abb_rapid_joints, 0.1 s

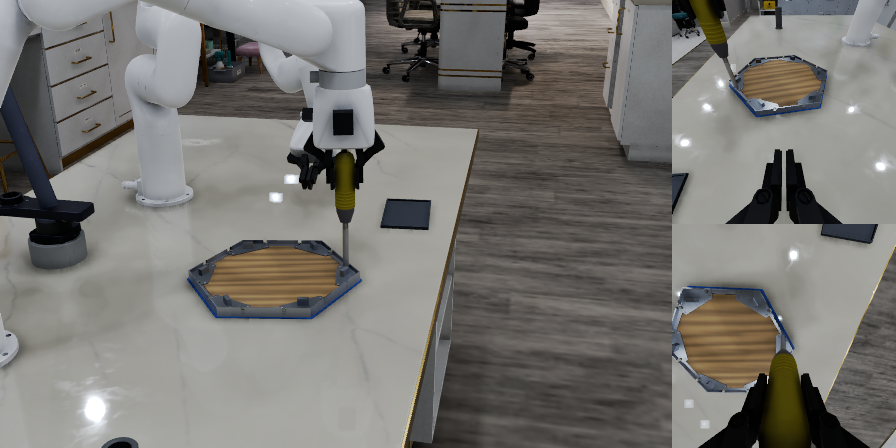R joints 49 30 -14 85 6 66 -68, 537 49 185, 1 -1 -100, 98 22 1, 34. L joints -54 13 33 142 52 66 -150, 409 277 92, 0 -85 -52, -100 0 0, 4. Camera 814 -1153 620, -22 89 -39, 97 23 -2
T_ROB_R: MoveAbsJ [49.3,29.6,-13.7,84.8,6.3,66.2,-67.9], vmax, fine, tool0;
T_ROB_R: g_MoveTo 34.0;
T_ROB_L: MoveAbsJ [-53.7,13.1,32.8,141.7,52.4,66.1,-149.6], vmax, fine, tool0;
T_ROB_L: g_MoveTo 4.0;

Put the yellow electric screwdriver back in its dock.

T_ROB_R: MoveAbsJ [49.1,29.6,-13.5,84.5,6.3,66.5,-68.5], vmax, fine, tool0;
T_ROB_R: g_MoveTo 0.3;
T_ROB_L: g_MoveTo 7.0;
